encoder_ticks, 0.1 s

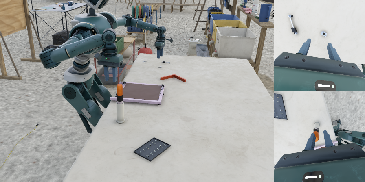R joints 111 105 -89 117 -85 111 -67, 270 -490 251, 0 0 -100, -98 18 0, 29. L joints 75 77 -85 94 -93 80 3, 422 462 92, 0 -1 -100, -23 -97 1, 56. Torso joints 358. Base. Camera 602 -1684 738, -15 90 -41, 99 17 1
3306,3244,1031,3382,1080,3308,1287,29,2897,2930,1082,3113,985,2962,2080,56,358,0,0,2048

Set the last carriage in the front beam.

3306,3244,1031,3382,1080,3308,1287,29,2895,2913,1093,2998,991,2966,2056,56,358,0,0,2048
